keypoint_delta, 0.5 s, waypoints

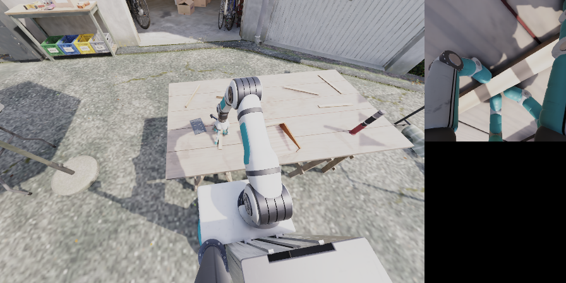R 71 896 643, 1 100 0, 100 -1 -7, 26, tips 0 -22 131, 109 -35 132, 12 17 132, -11 17 132, -109 -36 132. Base. Head -8 58. Camera 1655, 0 85 53, 100 0 0

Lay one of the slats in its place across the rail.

R500450500516500499484500501t500506496i489504508m497494497r503493496l511504508 B500500500 E499500
